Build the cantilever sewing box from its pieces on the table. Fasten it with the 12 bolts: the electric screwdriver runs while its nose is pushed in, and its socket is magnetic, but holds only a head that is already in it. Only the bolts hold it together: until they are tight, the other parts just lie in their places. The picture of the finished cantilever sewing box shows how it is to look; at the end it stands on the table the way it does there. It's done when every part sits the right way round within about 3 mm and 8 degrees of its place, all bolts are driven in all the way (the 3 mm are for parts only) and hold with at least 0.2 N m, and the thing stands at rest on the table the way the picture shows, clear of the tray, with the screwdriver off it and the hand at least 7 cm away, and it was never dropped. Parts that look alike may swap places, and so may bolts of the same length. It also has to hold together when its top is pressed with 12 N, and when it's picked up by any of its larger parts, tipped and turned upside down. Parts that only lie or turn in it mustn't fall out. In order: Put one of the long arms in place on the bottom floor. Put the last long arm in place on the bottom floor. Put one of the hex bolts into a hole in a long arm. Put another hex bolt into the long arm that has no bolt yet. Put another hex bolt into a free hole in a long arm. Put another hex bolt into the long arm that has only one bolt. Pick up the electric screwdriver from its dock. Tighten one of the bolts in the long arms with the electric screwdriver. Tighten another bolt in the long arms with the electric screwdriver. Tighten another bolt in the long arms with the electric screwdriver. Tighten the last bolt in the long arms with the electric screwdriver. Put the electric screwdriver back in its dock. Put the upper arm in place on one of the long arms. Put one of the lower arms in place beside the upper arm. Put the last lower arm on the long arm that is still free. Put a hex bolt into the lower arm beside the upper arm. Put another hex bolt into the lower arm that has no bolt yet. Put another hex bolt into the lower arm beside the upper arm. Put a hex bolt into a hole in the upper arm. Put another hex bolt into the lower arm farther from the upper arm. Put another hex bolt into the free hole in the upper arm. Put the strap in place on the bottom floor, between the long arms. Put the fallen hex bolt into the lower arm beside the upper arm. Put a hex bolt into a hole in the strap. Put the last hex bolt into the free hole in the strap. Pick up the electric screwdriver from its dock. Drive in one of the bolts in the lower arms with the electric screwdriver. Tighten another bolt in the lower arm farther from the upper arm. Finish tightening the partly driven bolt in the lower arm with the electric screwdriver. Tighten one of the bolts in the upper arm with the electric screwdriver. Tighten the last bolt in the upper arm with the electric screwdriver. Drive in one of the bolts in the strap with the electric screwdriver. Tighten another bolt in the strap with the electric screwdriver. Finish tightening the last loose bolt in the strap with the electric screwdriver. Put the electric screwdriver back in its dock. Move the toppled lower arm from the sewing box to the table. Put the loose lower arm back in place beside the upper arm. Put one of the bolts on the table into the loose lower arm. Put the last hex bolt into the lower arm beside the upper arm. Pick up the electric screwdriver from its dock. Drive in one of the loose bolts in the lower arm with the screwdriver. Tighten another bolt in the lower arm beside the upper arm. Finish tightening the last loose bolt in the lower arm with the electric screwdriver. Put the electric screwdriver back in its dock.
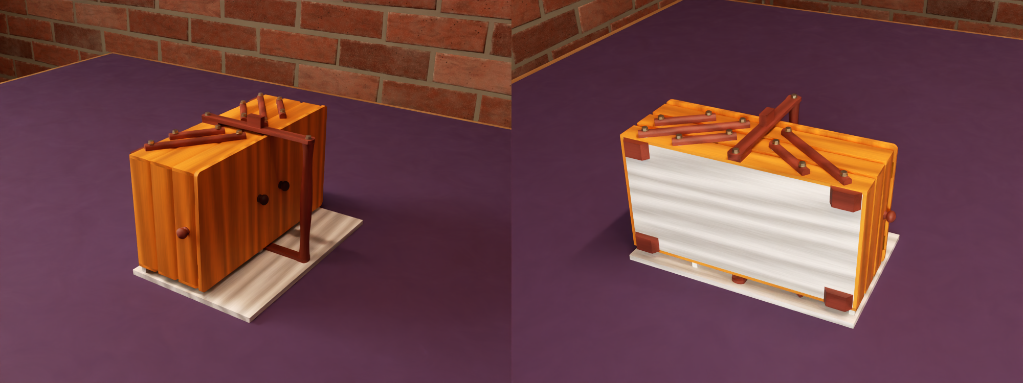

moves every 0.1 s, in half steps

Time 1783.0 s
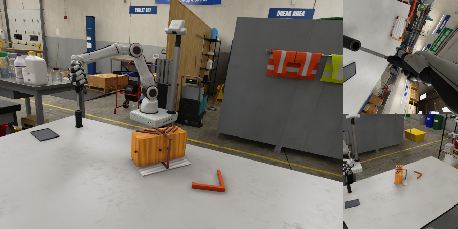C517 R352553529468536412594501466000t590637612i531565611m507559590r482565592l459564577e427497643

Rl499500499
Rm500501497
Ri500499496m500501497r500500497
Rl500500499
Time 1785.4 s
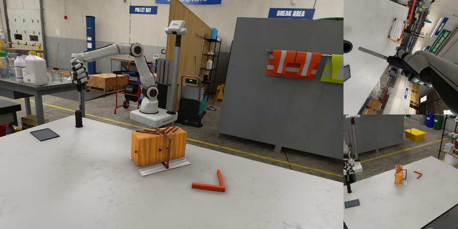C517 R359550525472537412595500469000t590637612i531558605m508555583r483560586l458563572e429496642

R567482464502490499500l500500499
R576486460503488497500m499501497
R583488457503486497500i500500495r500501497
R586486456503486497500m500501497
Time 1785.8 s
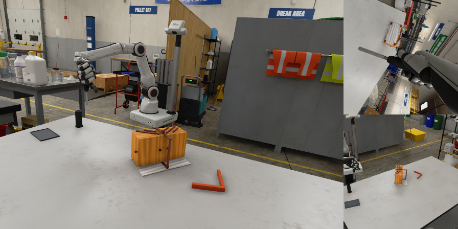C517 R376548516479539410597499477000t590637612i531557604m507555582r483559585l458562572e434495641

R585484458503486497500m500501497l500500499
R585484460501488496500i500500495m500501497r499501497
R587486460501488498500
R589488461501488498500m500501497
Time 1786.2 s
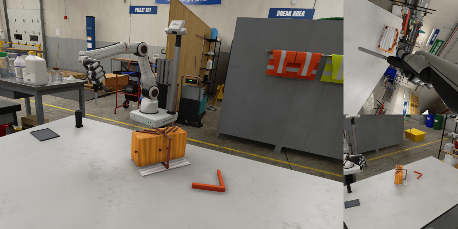C517 R392545507487540409599498485000t590637612i531556603m507555581r483559585l458562571e439494639

R589488461499488496500i500500495m500501497r500502497l500500499
R590490463499488496500
R590490463499488496500m500501497
R590492463499490498500
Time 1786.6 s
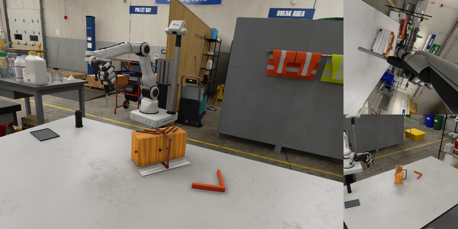C517 R415543497496539408600496494000t590637612i531555601m508555580r483558584l458562570e442494637

R589494461499490498500i500500496l500500499
R587492460499490498500m500501497r500502497
R584490462499492496500i500500496
R584486462499492498500i500500496
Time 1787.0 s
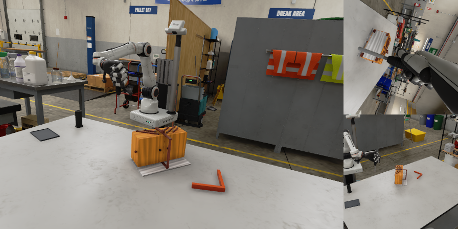C517 R435542487502539408600494500000t591636613i531554600m508555580r483558583l459562570e446494634

R588486463499492498500i500500496
R590486463499492498500i500500496r499502497l500500499
R591486461499492498500i501500496
R589486461498494499500i501500496
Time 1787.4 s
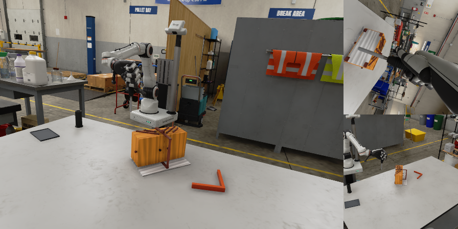C517 R452540479507538408600493505000t591636613i531553599m508555580r483558583l459561569e449495629

R587488460496494499500i500500496
R586490462496494499500i500500496
R586492464498494499500i500500496
R588488465498494499500l500500499
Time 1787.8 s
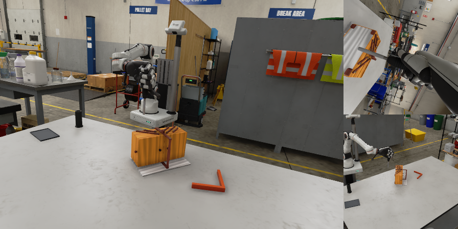C517 R474538469511536407599494509000t591636613i531552596m508555580r483558583l459561569e453497623

R590486465496494499500i500500496
R591486466496494499500
R590488465496494499500i500500496
R589490467496496501500r500502497
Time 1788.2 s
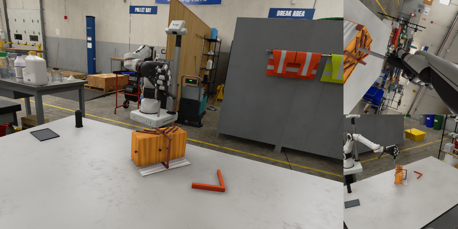C517 R495536460515534407599494514000t591636613i531552594m508555580r483558583l459561568e457501616

R588492473496496501500i500500496l500501499
R584492480496496499500
R572496484496496499500
R554506489i500500496
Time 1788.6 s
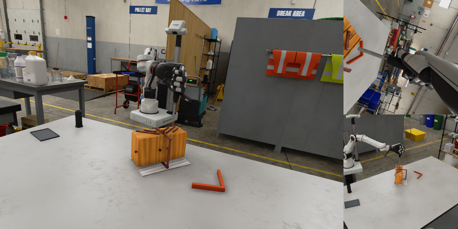C517 R513536454517532407599495516000t591636613i531551592m508554579r483558583l459561567e463505610

R534518494498498499500
R515524498
R502528501500498500500r500502497
R499518504i501500496
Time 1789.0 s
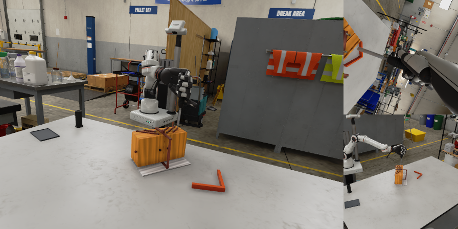C517 R518541453518531407598495517000t591636613i531551591m508554579r483558583l459561567e465507608

R499506504
R499498504
hold
hold
Rr499502497
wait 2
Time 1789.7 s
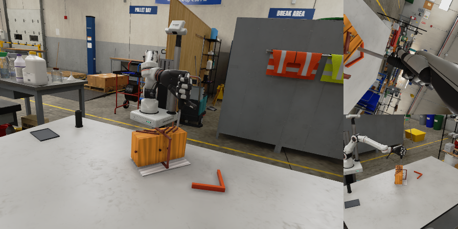C517 R518542453518531407598495518000t591636613i531551590m508554579r483557582l459561567e465507607

hold
hold
Rr500502497
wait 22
R502502501
R505512497
R505518497
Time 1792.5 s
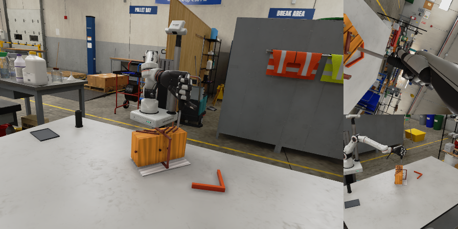C517 R519544452518531407598495518000t591636613i531551590m508554579r483557582l459561567e465508606

R504518501
R501514504
R501510504
R499506504
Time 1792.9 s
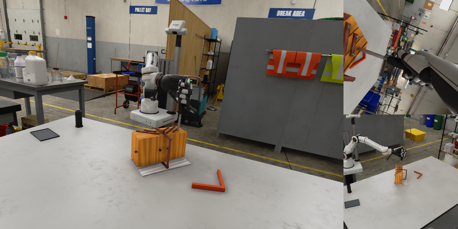C517 R519548452518531407598495518000t591636613i531551590m508554579r483557582l459561567e465508606

R499502504
R499500504
hold
R499498504
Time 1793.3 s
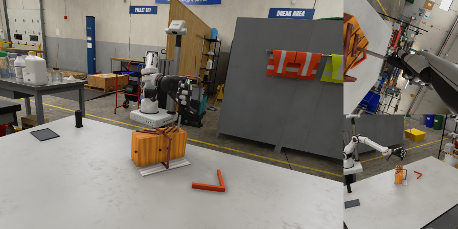C517 R519549452518531407598495518000t591636613i531551590m508554579r483557582l459561567e465508605

hold
hold
hold
hold
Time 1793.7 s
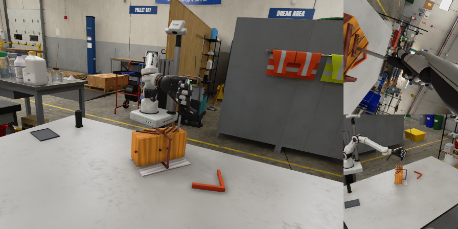C517 R519549452518531407598495518000t591636613i531551590m508554579r483557582l459561567e465508605

hold
R499490504
R499476504
R495460503498500499500
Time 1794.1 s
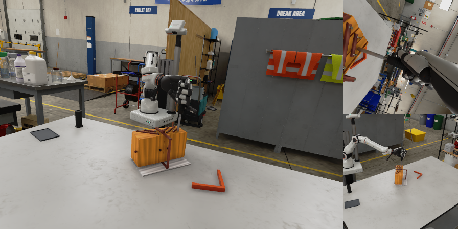C517 R519548452518531407598495518000t591636613i531551590m508554579r483557582l459561567e465508606

R487452503497500497500
R479462503497500495500
R471482501498500493500
R471500499
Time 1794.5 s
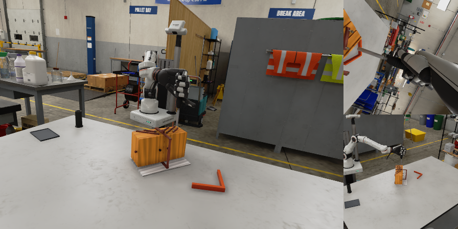C517 R516540452519528406598493518000t591636613i531551590m508554579r483557582l459561567e463507607

R479506501
R487502503
hold
hold
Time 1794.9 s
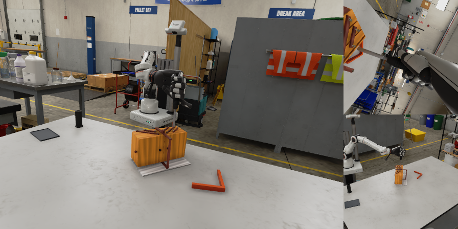C517 R512542451519527406598492518000t591636613i531551590m508554579r483557582l459561567e462508606

hold
hold
R499498502
hold
hold
